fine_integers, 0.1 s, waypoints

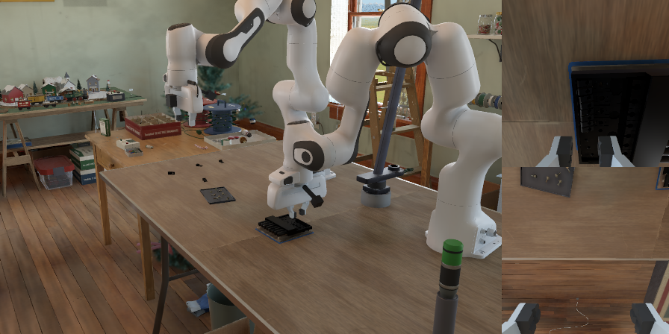R 585 -259 325, 0 0 -100, 0 100 0, 80. L 348 16 50, -1 0 -100, 100 0 -1, 22. Camera 1202 1146 635, -50 -82 -30, -85 52 -2
58470,-25871,32461,-48,31407,-44,8000,34809,1553,5021,-22171,-22173,163,2215

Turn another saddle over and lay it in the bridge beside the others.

58450,-25852,32470,-46,31406,-49,8000,34751,1440,5404,-22140,-22187,132,2215
